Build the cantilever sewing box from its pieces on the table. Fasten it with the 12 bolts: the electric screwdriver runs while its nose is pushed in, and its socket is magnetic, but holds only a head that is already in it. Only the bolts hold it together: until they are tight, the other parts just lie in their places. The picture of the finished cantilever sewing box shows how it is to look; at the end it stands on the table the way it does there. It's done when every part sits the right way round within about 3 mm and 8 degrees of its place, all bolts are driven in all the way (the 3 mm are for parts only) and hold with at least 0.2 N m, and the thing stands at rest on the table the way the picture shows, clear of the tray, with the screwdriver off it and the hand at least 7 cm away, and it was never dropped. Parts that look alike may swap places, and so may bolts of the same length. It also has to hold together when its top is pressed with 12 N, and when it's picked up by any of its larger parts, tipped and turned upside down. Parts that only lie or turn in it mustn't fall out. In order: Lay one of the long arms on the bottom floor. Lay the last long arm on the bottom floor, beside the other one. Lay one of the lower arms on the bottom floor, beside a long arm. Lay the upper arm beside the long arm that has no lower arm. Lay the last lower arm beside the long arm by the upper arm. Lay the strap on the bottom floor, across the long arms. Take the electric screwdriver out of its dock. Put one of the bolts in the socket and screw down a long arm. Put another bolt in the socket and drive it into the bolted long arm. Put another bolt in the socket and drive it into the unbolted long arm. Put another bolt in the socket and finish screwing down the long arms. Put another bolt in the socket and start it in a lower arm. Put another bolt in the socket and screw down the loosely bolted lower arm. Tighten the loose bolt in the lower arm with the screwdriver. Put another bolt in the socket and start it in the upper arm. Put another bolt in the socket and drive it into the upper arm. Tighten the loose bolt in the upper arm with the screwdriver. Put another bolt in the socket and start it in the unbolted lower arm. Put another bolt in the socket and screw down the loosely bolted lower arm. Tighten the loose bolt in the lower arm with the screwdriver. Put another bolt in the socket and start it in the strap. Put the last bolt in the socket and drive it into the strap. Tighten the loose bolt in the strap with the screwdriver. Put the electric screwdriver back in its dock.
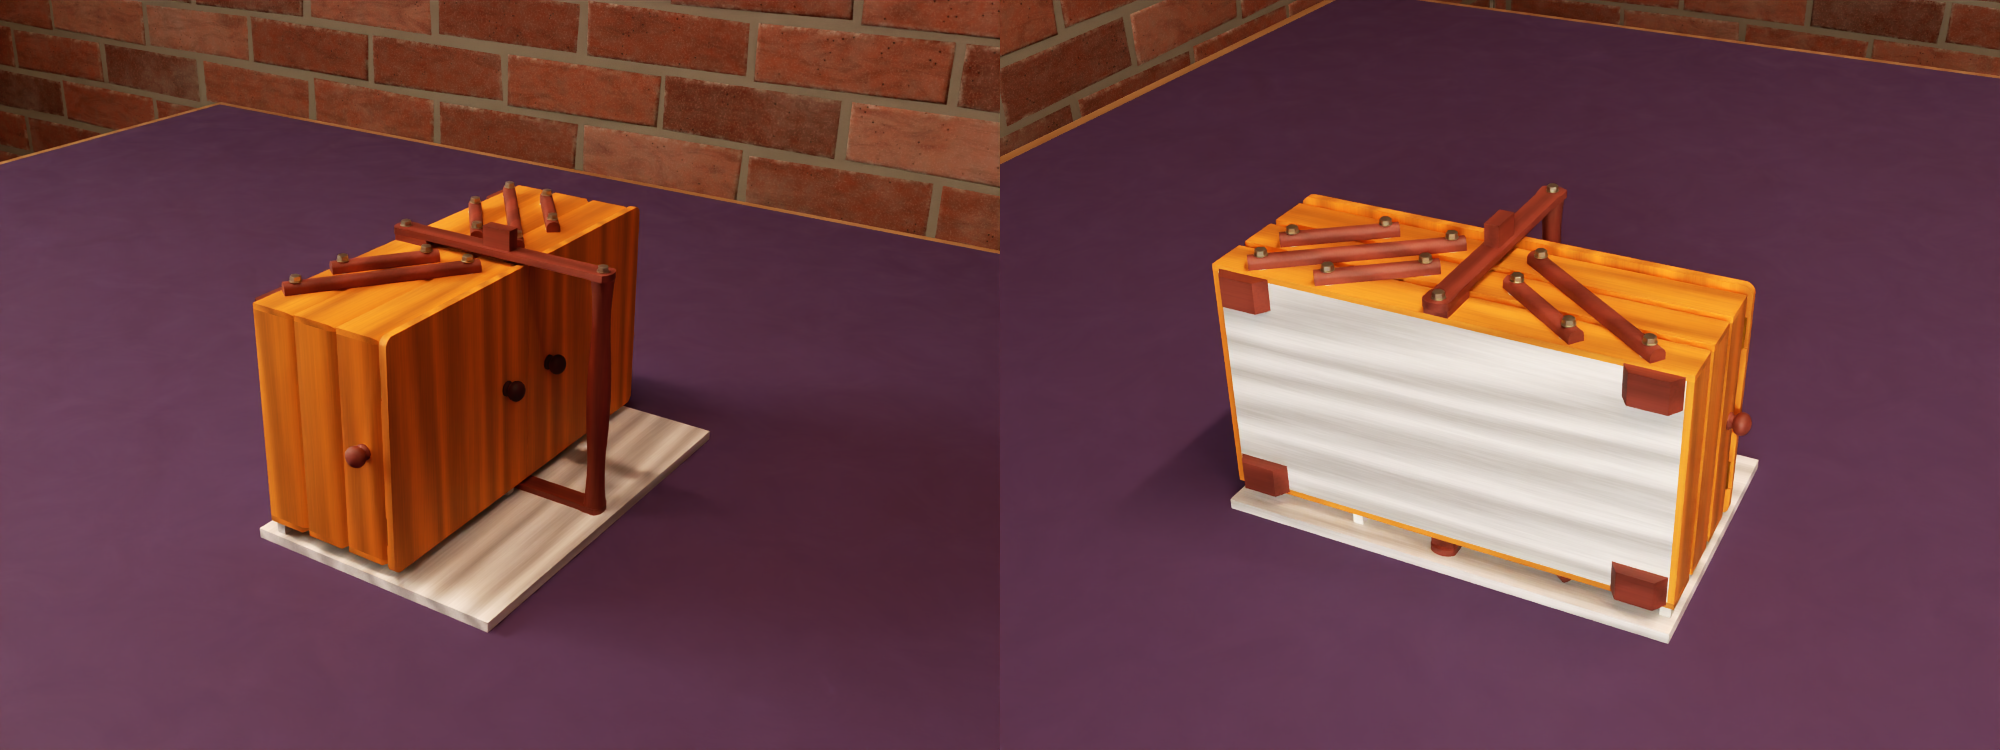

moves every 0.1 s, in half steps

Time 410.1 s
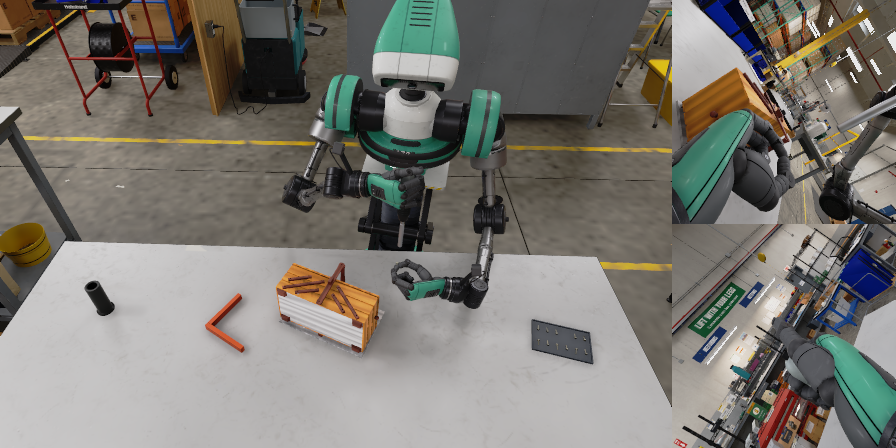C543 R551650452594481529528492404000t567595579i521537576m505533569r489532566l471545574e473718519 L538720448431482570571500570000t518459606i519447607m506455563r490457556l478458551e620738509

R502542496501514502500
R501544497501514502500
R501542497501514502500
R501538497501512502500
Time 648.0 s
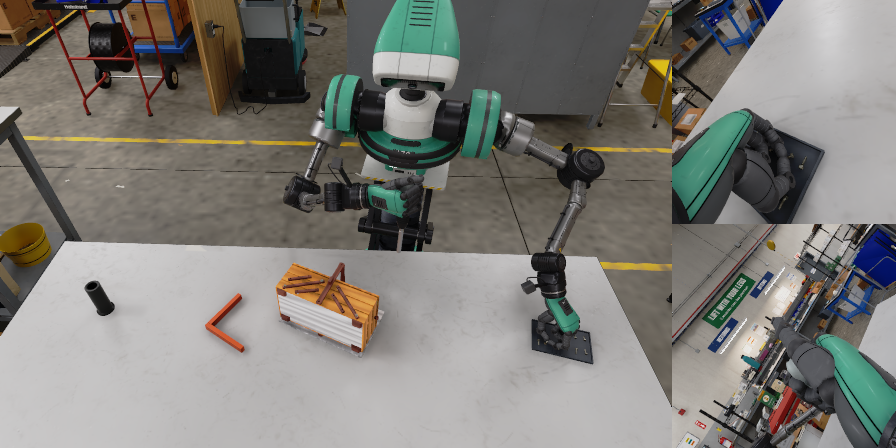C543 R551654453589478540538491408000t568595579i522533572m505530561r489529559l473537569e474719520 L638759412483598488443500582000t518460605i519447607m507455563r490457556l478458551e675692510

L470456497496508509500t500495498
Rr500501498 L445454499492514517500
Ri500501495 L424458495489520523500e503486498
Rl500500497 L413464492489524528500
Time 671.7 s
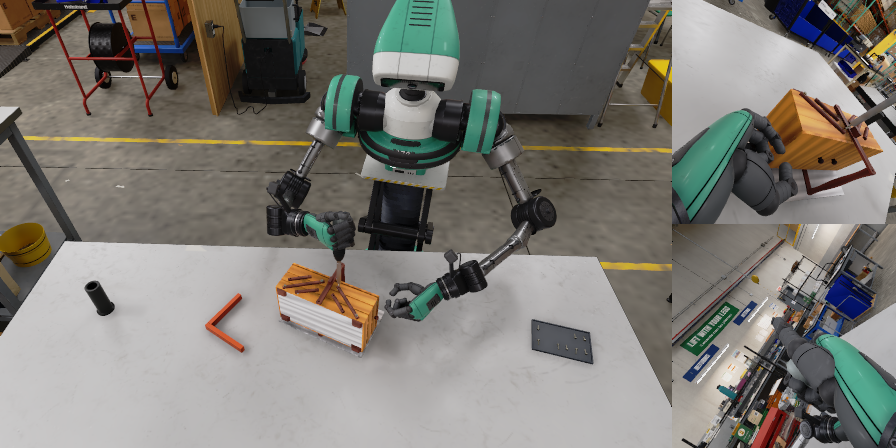C543 R514665435595478520519490402000t567595579i522533571m505530561r489529558l473537569e466718524 L532732430418536545541483589004t518467606i518439607m506456574r490460566l479461559e642717490

hold
hold
hold
hold
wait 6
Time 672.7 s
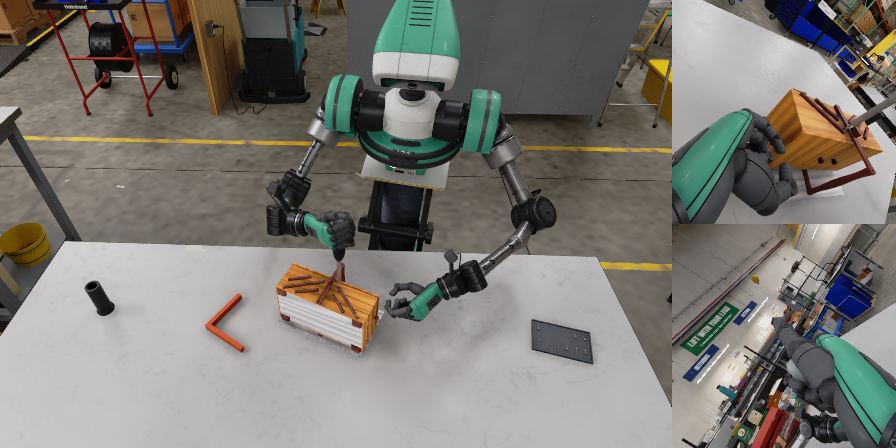C543 R514665435595478520519490402000t567595579i522533571m505530561r489529558l473537569e466718524 L532732430418536545541483589004t518467606i518439607m506456574r490460566l479461559e642717490

hold
hold
hold
hold
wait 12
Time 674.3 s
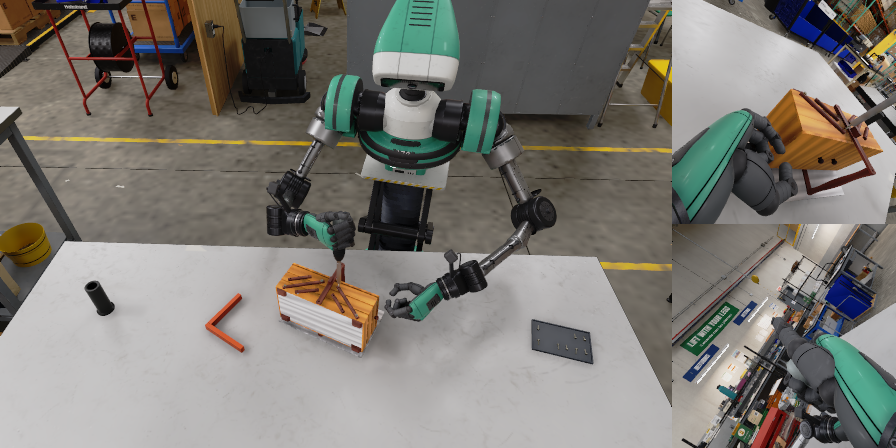C543 R514665435595478520519490402000t567595579i522533571m505530561r489529558l473537569e466718524 L532732430418536545541483589004t518467606i518439607m506456574r490460566l479461559e642717490

hold
R500500500
hold
hold
R501500502
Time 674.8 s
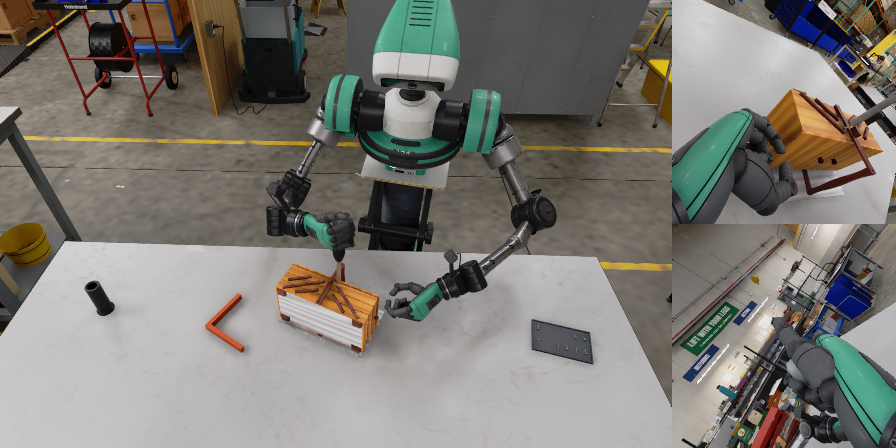C543 R514665435595478520519490402000t567595579i522533571m505530561r489529558l473537569e466718524 L532732430418536545541483589004t518467606i518439607m506456574r490460566l479461559e642717490

hold
R501500502
hold
hold
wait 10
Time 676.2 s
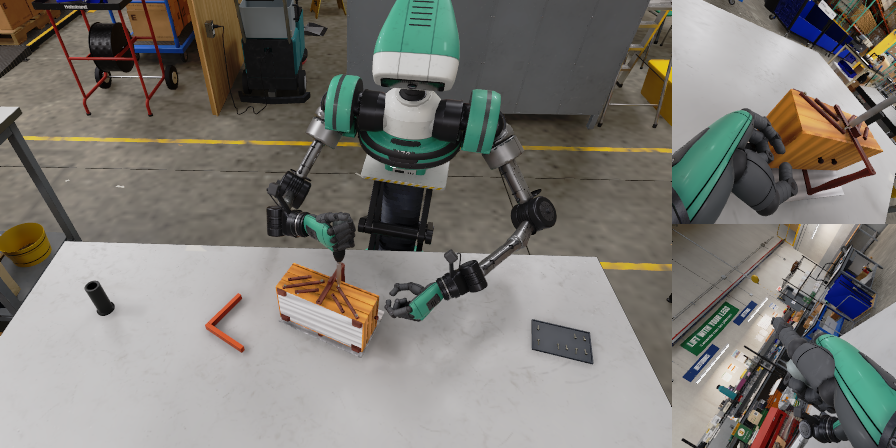C543 R514665435595478520519490402000t568595579i522533571m505530561r489529558l473537569e466718525 L532732430418536545541483589004t518467606i518439607m506456574r490460566l479461559e642717490

hold
hold
hold
hold
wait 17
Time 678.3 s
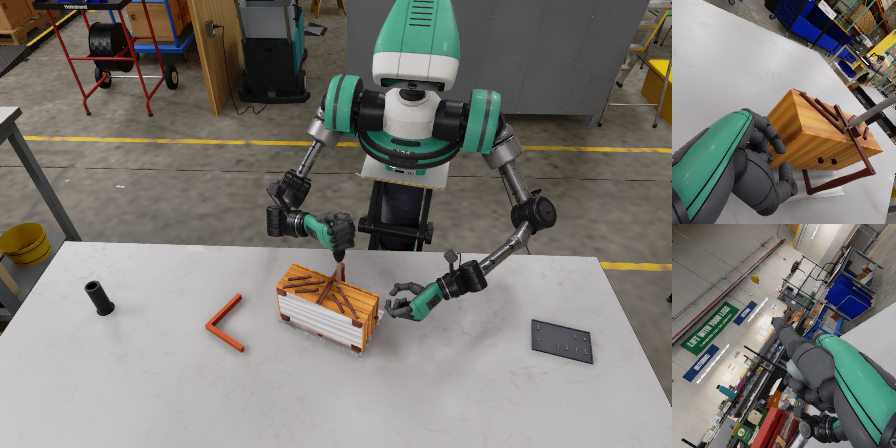C543 R514665435595478520519490402000t568595579i522533571m505530561r489529558l473537569e466718525 L532732430418536545541483589004t518467606i518439607m506456574r490460566l479461559e642717490

hold
hold
hold
hold
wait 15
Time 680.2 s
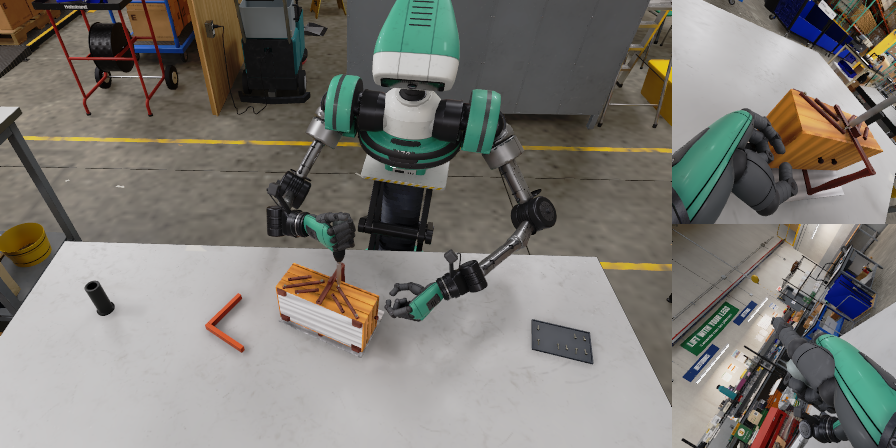C543 R514665435595478520519490402000t568595579i522533571m505530561r489529558l473537569e466718525 L532732430418536545541483589004t518467606i518439607m506456574r490460566l479461559e642717490

hold
hold
R500502500
R500506500
R501506502
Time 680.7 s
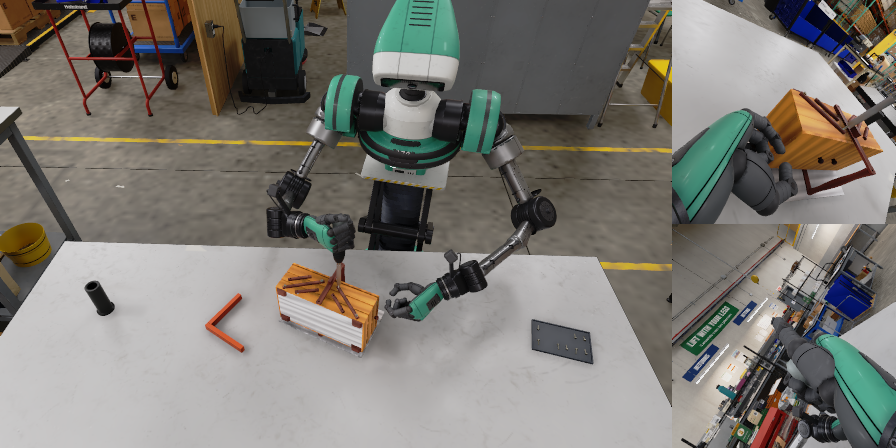C543 R514666435595478520519490402000t568595579i522533571m505530561r489529558l473537569e467719525 L532732430418536545541483589004t518467606i518439607m506456574r490460566l479461559e642717490

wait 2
R501498502
hold
R500500500
hold
R501498502
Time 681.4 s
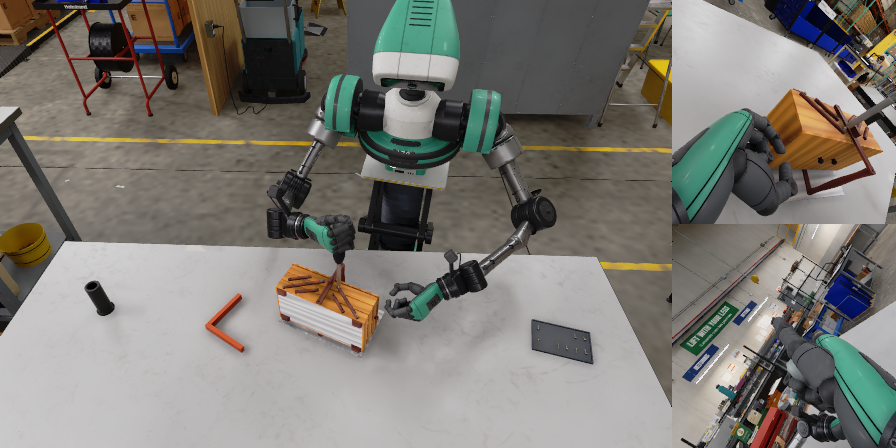C543 R514667435595478520519490402000t568595579i522533571m505530561r489528558l473537569e467719525 L532732430418536545541483589004t518467606i518439607m506456574r490460566l479461559e642717490

hold
hold
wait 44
R500500500
R500502500
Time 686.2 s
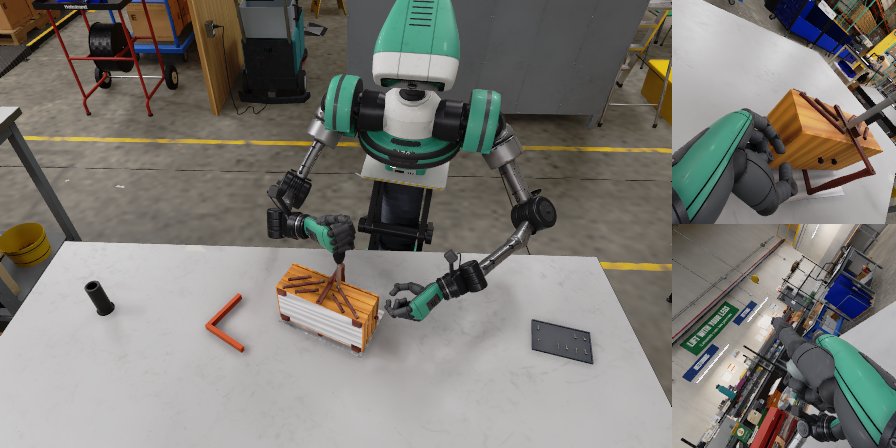C543 R514667435595478520519490402000t568595579i522533571m505530561r489528558l473537569e467719525 L532732430418536545541483589004t518467606i518439607m506456574r490460566l479461559e642717490

R501502502
R501502502
hold
R501502502
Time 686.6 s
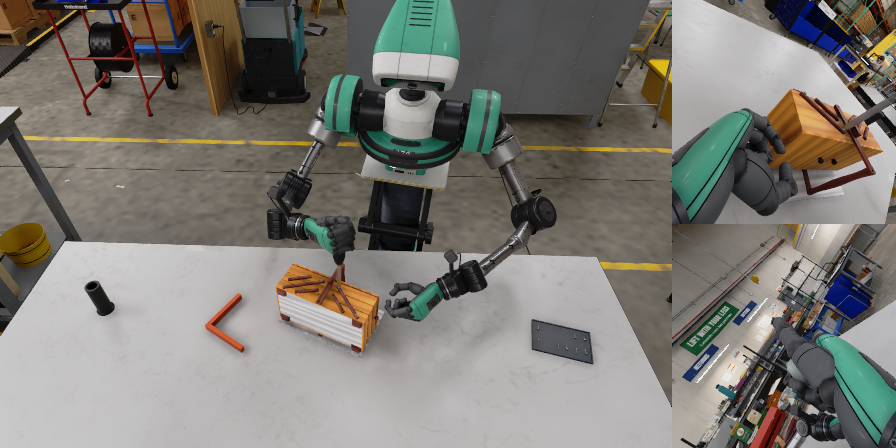C543 R514668435595478520519490402000t568595579i522533571m505530561r489528558l473537569e467719525 L532732430418536545541483589004t518467606i518439607m506456574r490460566l479461559e642717490

hold
R500500500
hold
R501500502
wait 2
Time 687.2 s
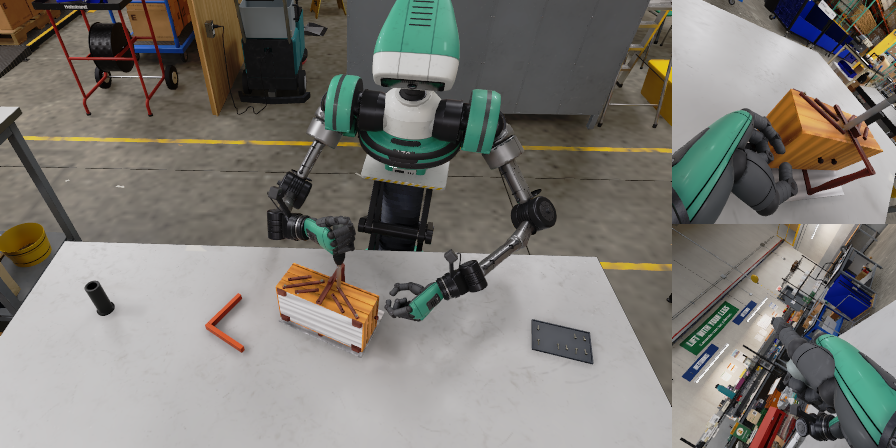C543 R514668435596478520519490402000t568595579i522533571m505530561r489528558l473537569e467719525 L532732430418536545541483589004t518467606i518439607m506456574r490460566l479461559e642717490

hold
hold
hold
hold
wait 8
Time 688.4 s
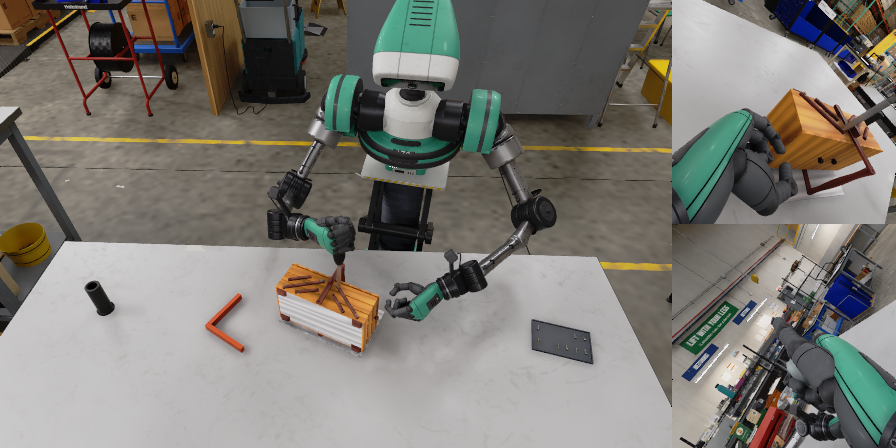C543 R515668435596479520519490402000t568595579i522533571m505530561r489528558l473537569e467719525 L532732430418536545541483589004t518467606i518439607m506456574r490460566l479461559e642717490

hold
hold
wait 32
R500504500
R500506500
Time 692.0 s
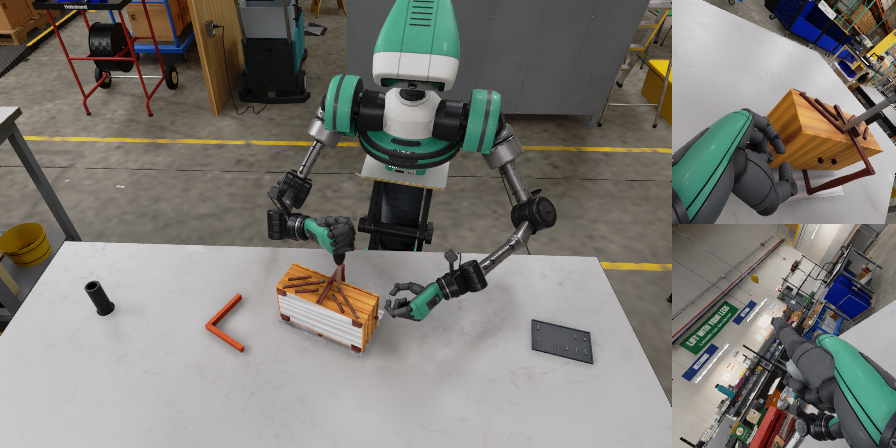C543 R515668435596479520519490402000t568595579i522533571m505530561r489528558l473537569e467719525 L532732430418536545541483589004t518467606i518439607m506456574r490460566l479461559e642717490

R500510500
R500510500
hold
hold
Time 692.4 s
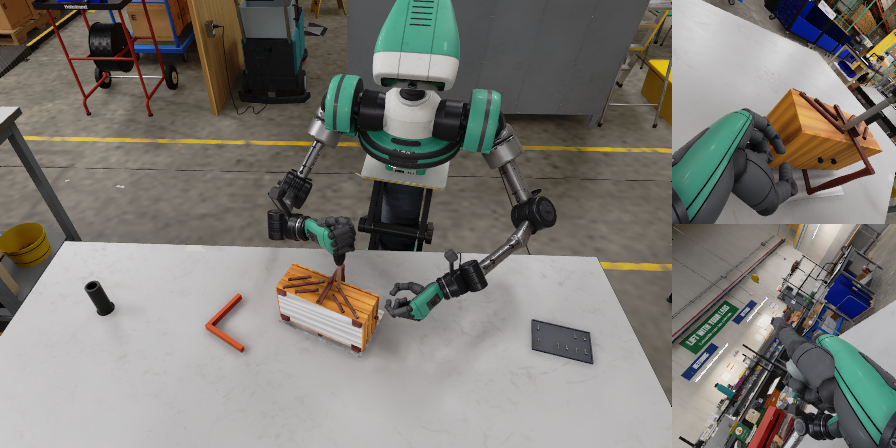C543 R515669435596479521519490402000t568595579i522533571m505530561r489528558l473537569e467720525 L532732430418536545541483589004t518467606i518439607m506456574r490460566l479461559e642717490

hold
R499508498
hold
hold
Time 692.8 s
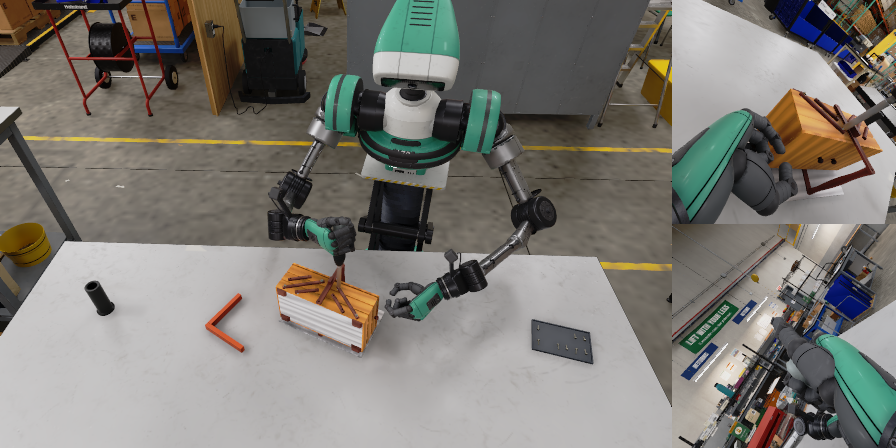C543 R515669435596479521519490402000t568595579i522533571m505530561r489528558l473537569e467720526 L532732430418536545541483589004t518467606i518439607m506456574r490460566l479461559e642717490

hold
R499508498
hold
hold
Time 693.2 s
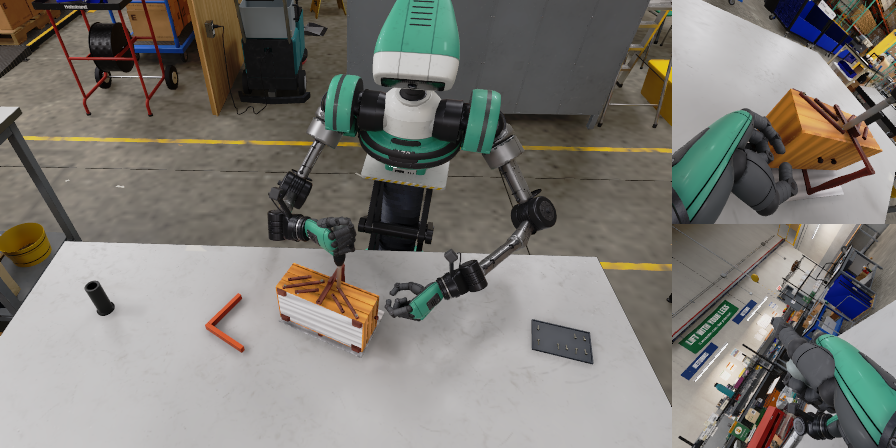C543 R515669435596479521519490402000t568595579i522533571m505530561r489528558l473537569e467720526 L532732430418536545541483589004t518467606i518439607m506456574r490460566l479461559e642717490

hold
hold
hold
hold
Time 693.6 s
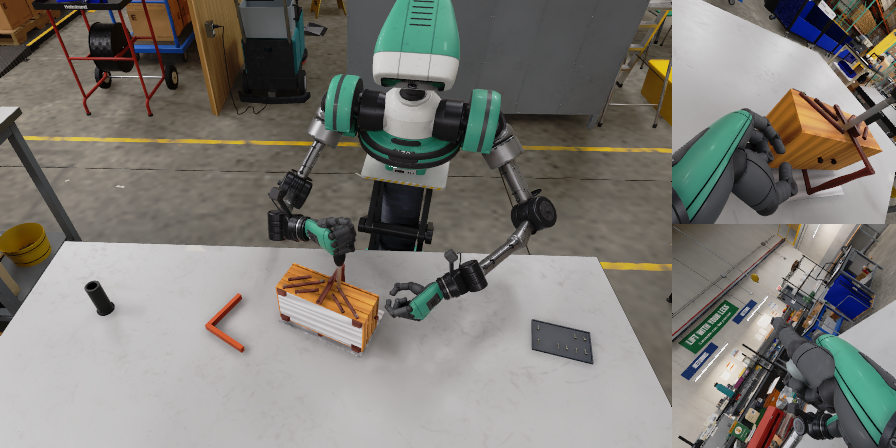C543 R515669435596479521519490402000t568595579i522533571m505530561r489528558l473537569e467720526 L532732430418536545541483589004t518467606i518439607m506456574r490460566l479461559e642717490

hold
hold
hold
hold
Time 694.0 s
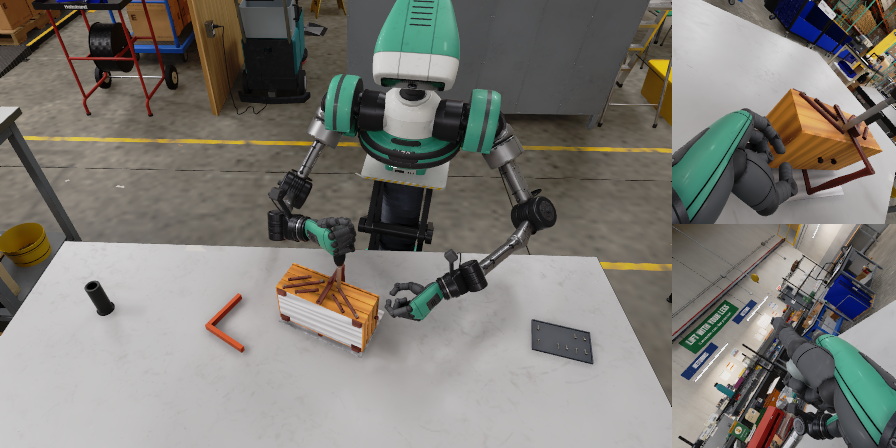C543 R515669435596479521519490402000t568595579i522533571m505530561r489528558l473537569e467720526 L532732430418536545541483589004t518467606i518439607m506456574r490460566l479461559e642717490

hold
hold
hold
hold
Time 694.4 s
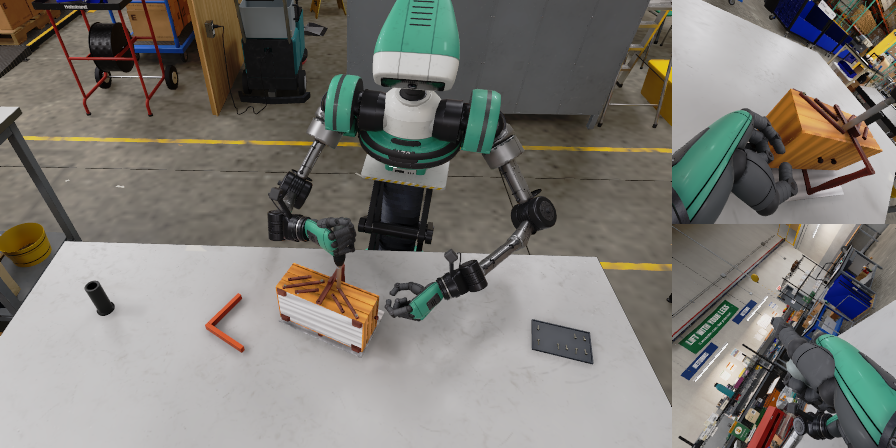C543 R515669435596479521519490402000t568595579i522533571m505530561r489528558l473537569e467720526 L532732430418536545541483589004t518467606i518439607m506456574r490460566l479461559e642717490

hold
hold
hold
hold
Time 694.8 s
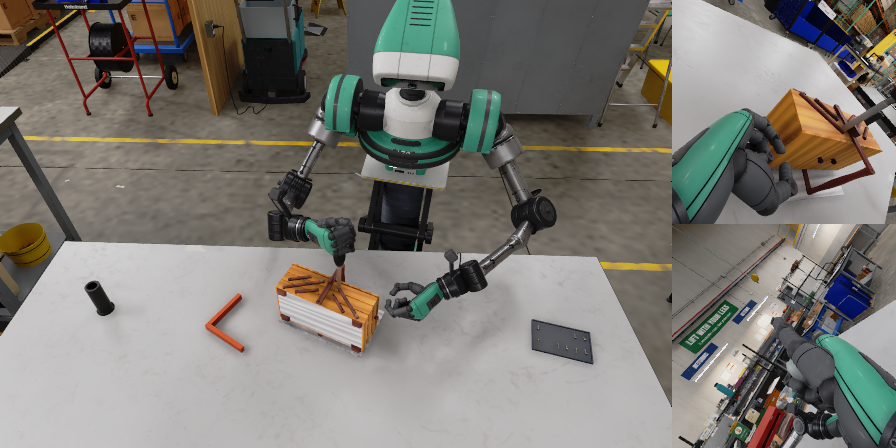C543 R515670435596479521519490402000t568595579i522533571m505530561r489528558l473537569e467720526 L532732430418536545541483589004t518467606i518439607m506456574r490460566l479461559e642717490

hold
hold
hold
hold
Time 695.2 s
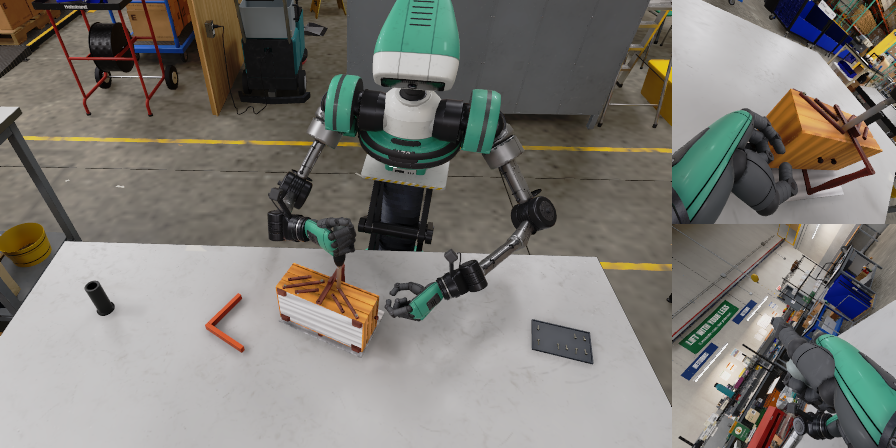C543 R515670435596479521519490402000t568595579i522533571m505530561r489528558l473537569e467720526 L532732430418536545541483589004t518467606i518439607m506456574r490460566l479461559e642717490

hold
hold
hold
hold
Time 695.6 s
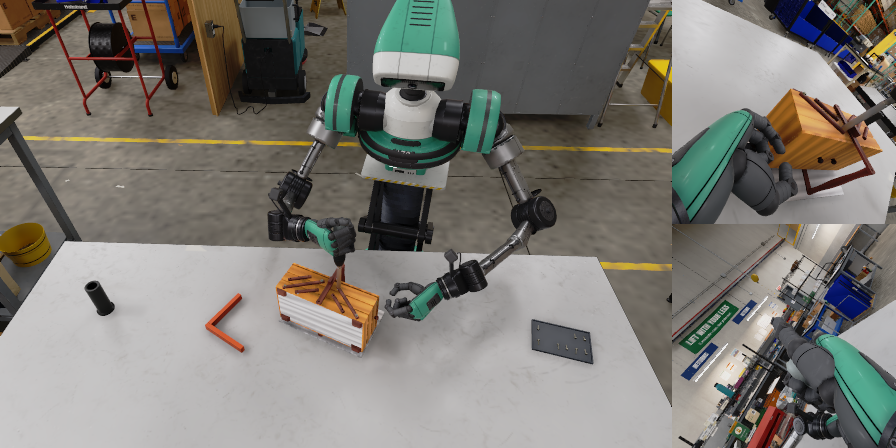C543 R515670435596479521519490402000t568595579i522533571m505530561r489528558l473537569e467720526 L532732430418536545541483589004t518467606i518439607m506456574r490460566l479461559e642717490

hold
hold
hold
hold
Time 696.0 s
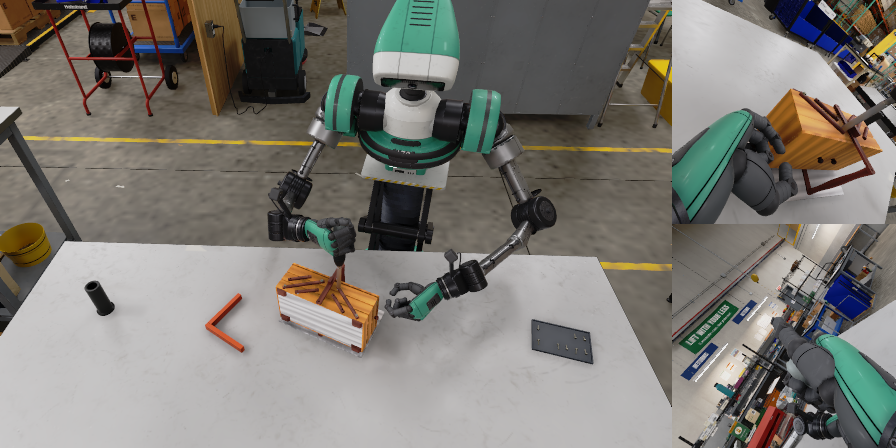C543 R515670435596479521519490402000t568595579i522533571m505530561r489528558l473537569e467720526 L532732430418536545541483589004t518467606i518439607m506456574r490460566l479461559e642717490

hold
hold
hold
hold
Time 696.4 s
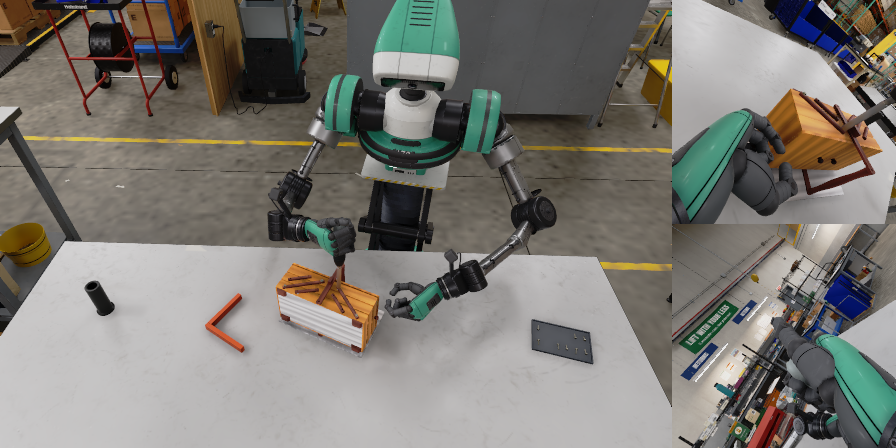C543 R515670435596479521519490402000t568595579i522533571m505530561r489528558l473537569e467720526 L532732430418536545541483589004t518467606i518439607m506456574r490460566l479461559e642717490

hold
hold
hold
hold
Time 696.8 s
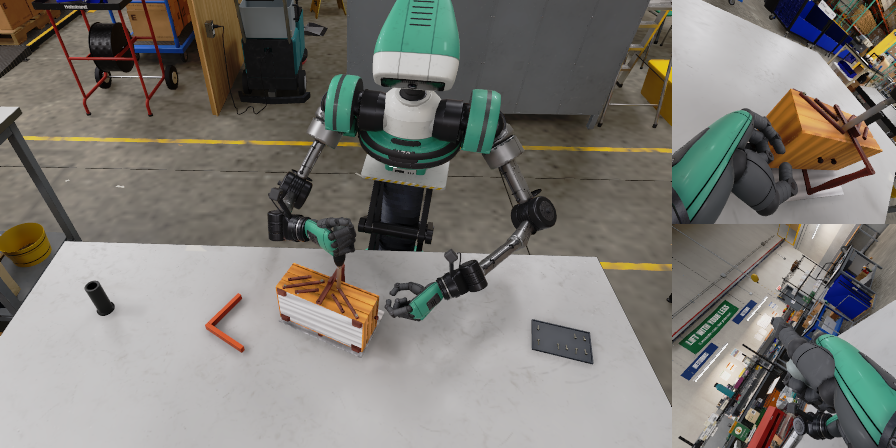C543 R515670435596479521519490402000t568595579i522533571m505530561r489528558l473537569e467720526 L532732430418536545541483589004t518467606i518439607m506456574r490460566l479461559e642717490

hold
hold
hold
hold
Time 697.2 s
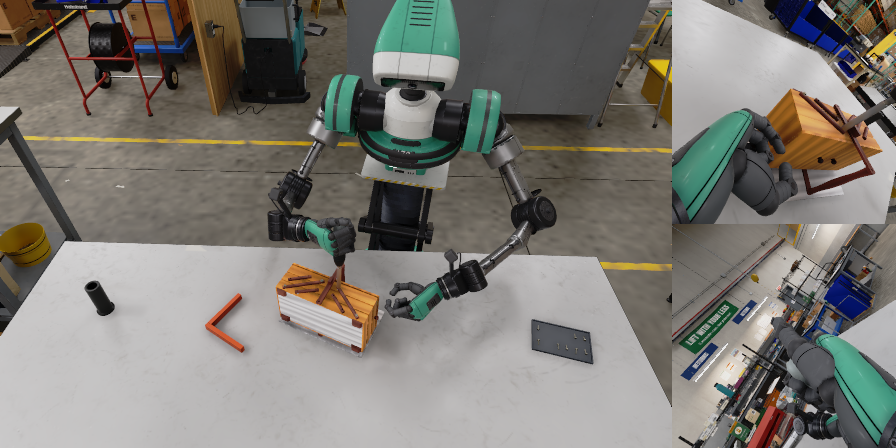C543 R515670435596479521519490402000t568595579i522533571m505530561r489528558l473537569e467720526 L532732430418536545541483589004t518467606i518439607m506456574r490460566l479461559e642717490

hold
hold
hold
hold
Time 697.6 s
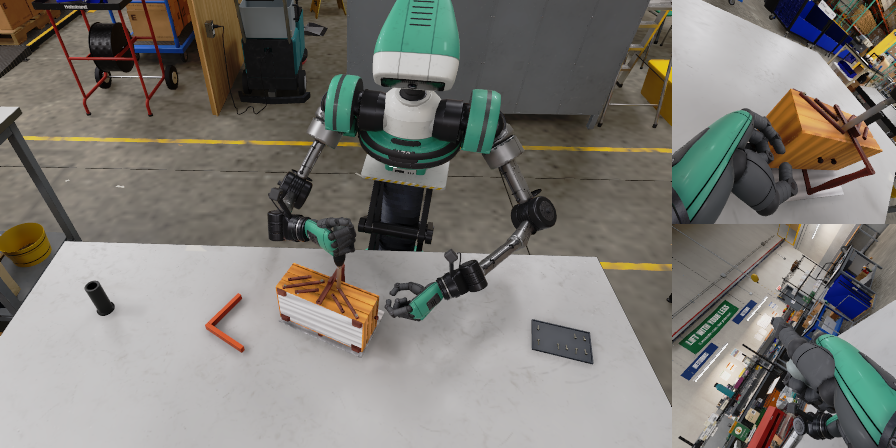C543 R515670435596479521519490402000t568595579i522533571m505530561r489528558l473537569e467720526 L532732430418536545541483589004t518467606i518439607m506456574r490460566l479461559e642717490

hold
hold
R499506498
R499508498
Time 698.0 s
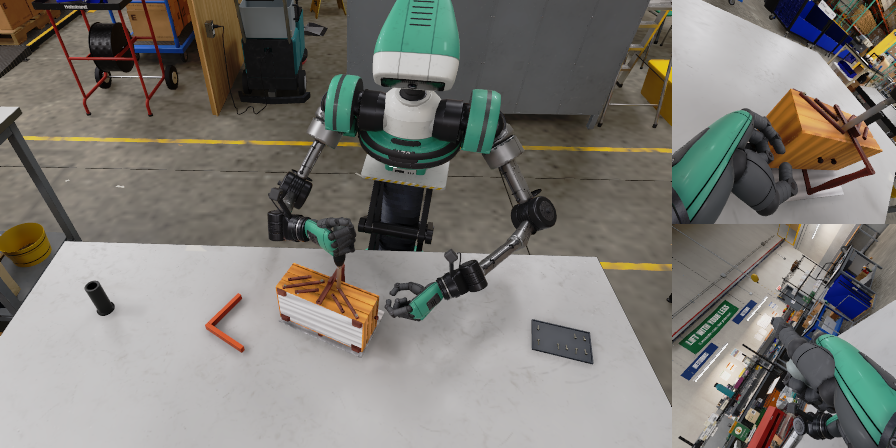C543 R515670435596479521519490402000t568595579i522533571m505530561r489528558l473537569e467720526 L532732430418536545541483589004t518467606i518439607m506456574r490460566l479461559e642717490

hold
hold
hold
R499506498
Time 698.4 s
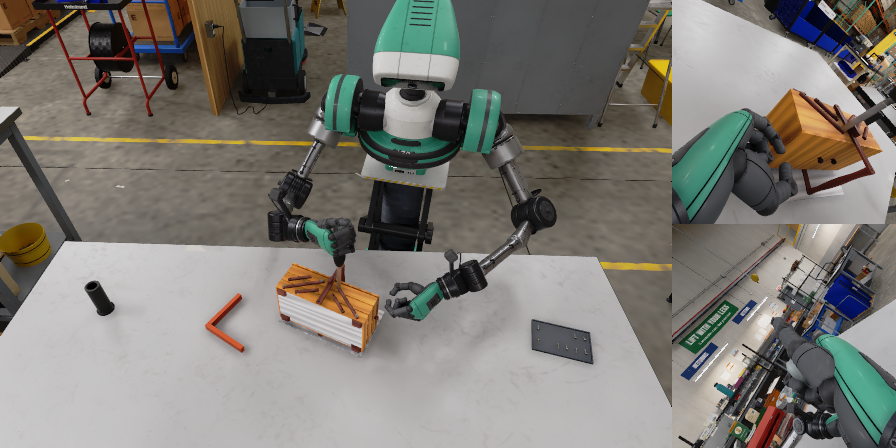C543 R515670435596479521519490402000t568595579i522533571m505530561r489528558l473537569e467720526 L532732430418536545541483589004t518467606i518439607m506456574r490460566l479461559e642717490

hold
R499508498
hold
hold
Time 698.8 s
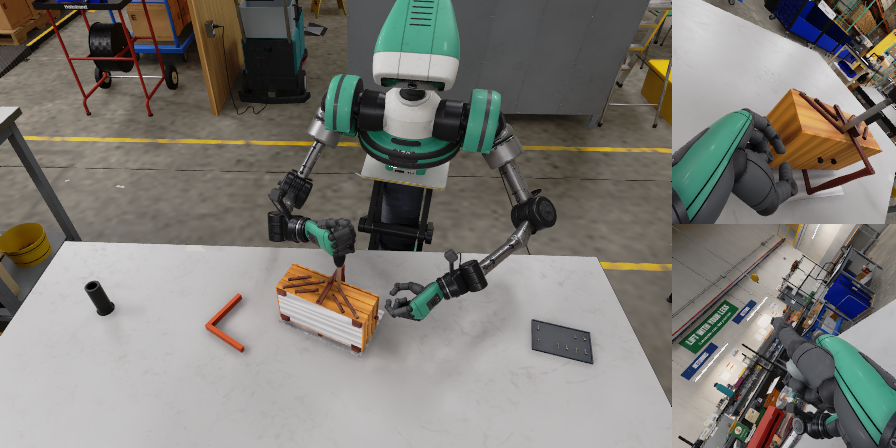C543 R515670435596479521519490402000t568595579i522533571m505530561r489528558l473537569e467720526 L532732430418536545541483589004t518467606i518439607m506456574r490460566l479461559e642717490

hold
Rl500501496
hold
R499508498
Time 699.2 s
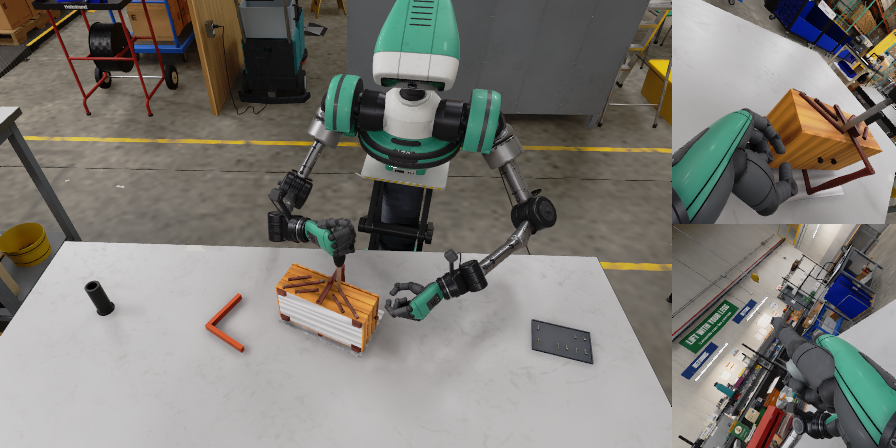C543 R515670435596479521519490402000t568595579i522533571m505530561r489528558l473537569e467720526 L532732430418536545541483589004t518467606i518439607m506456574r490460566l479461559e642717490

hold
hold
hold
hold
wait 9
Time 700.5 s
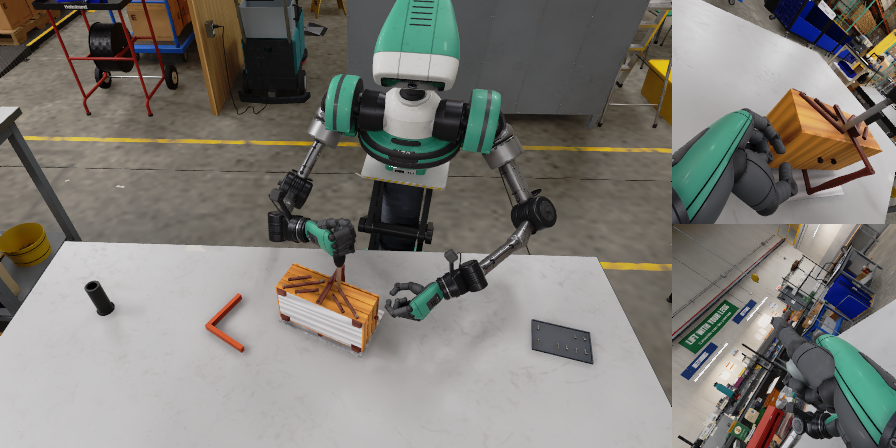C543 R515670435596480521519489402000t568595579i522533571m505530561r489528558l473537569e467720526 L532732430418536545541483589004t518467606i518439607m506456574r490460566l479461559e642717490

hold
hold
hold
hold
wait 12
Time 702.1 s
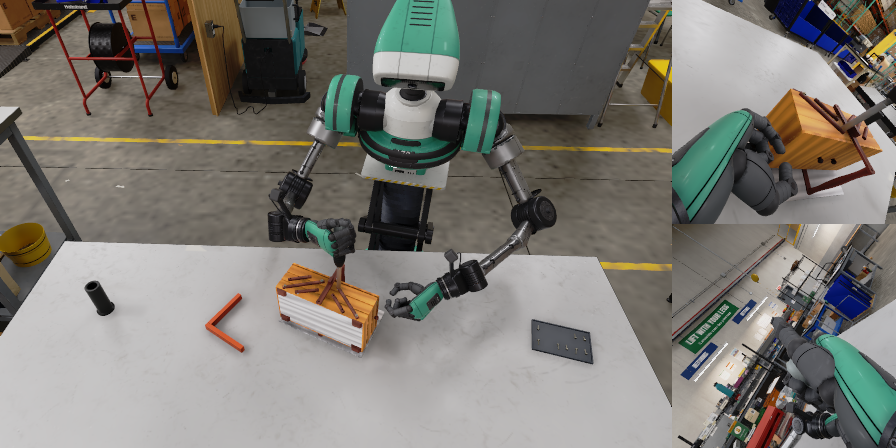C543 R515670435596480521519489402000t568595579i522533571m505530561r489528558l473537569e467720526 L532732430418536545541483589004t518467606i518439607m506456574r490460566l479461559e642717490

hold
hold
hold
hold
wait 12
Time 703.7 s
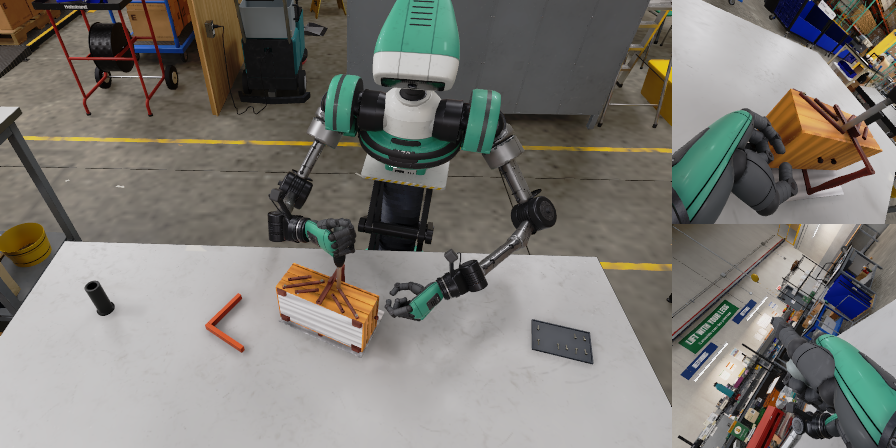C543 R515670435596480521519489402000t568595579i522533571m505530561r489528558l473537569e467720526 L532732430418536545541483589004t518467606i518439607m506456574r490460566l479461559e642717490

hold
hold
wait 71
Le484522512
Le466544525
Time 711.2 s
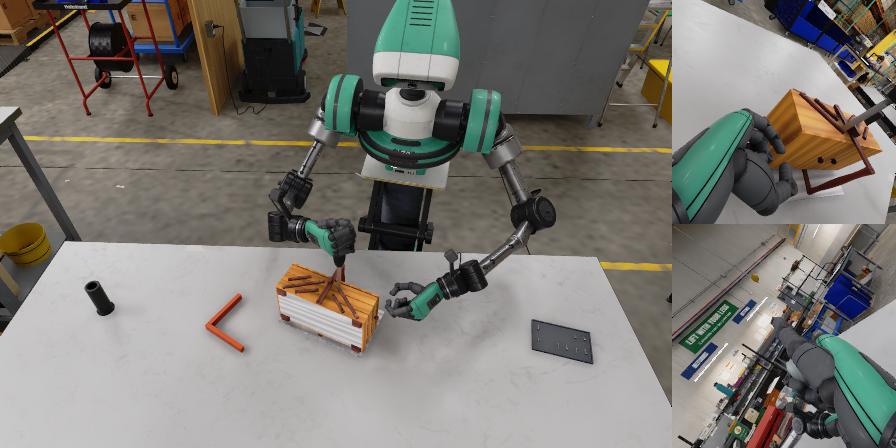C543 R515670435596480521519489402000t568595579i522533571m505530561r489528558l473537569e467720526 L532731430418536545541483590004t518467606i518439607m506456574r490460566l479461559e641719491

Le454552533
Le447550533
L497500499e443546533
Le436544533
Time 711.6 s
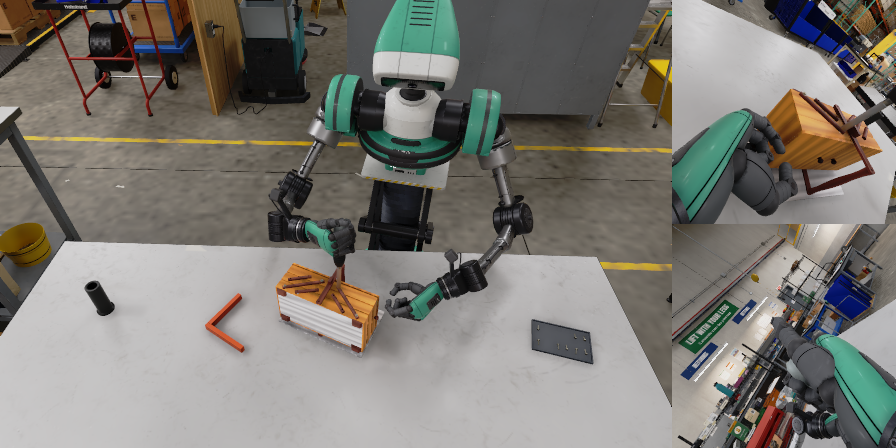C543 R515670435596480521519489402000t568595579i522533571m505530561r489528558l473537569e467720526 L532732430418535545541483589004t518467606i518439607m506456574r490460566l479461559e630729498

Le430538531
Le427532531
L499500498e436522525
hold
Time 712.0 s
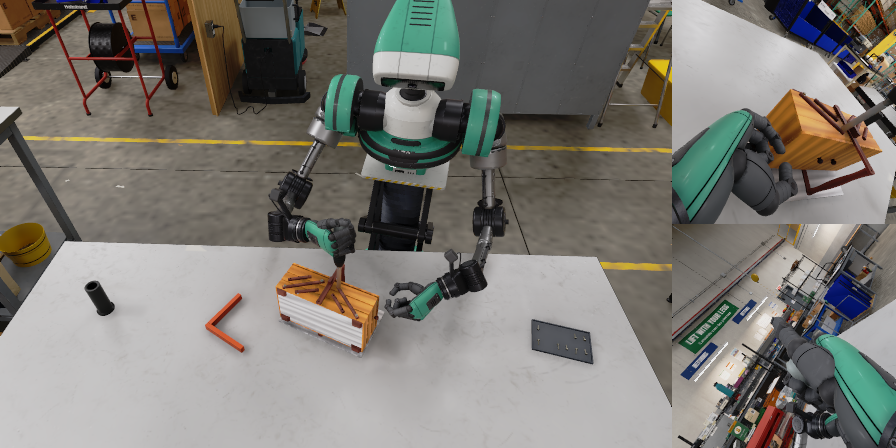C543 R515670435596480521519489402000t568595579i522533571m505530561r489528558l473537569e467720526 L532732430418535545541483590004t518467606i518439607m506456574r490460566l479461559e616736504

hold
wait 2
L500500500
hold
hold
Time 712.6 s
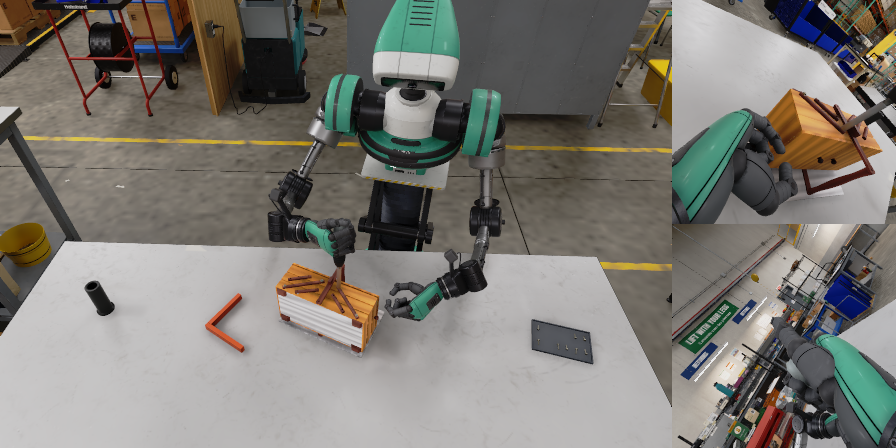C543 R515670435596480521519489402000t568595579i522533571m505530561r489528558l473537569e467720526 L532732430418536545541483589004t518467606i518439607m506456574r490460566l479461559e615736504

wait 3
R499506498 L507496496
R500502500 L519492488
R500500500 L536492478500492496500t500498500i500502500l500499500
R500498500 L553496467497482488500t500496498i500504498m500500498r500500498l500499498
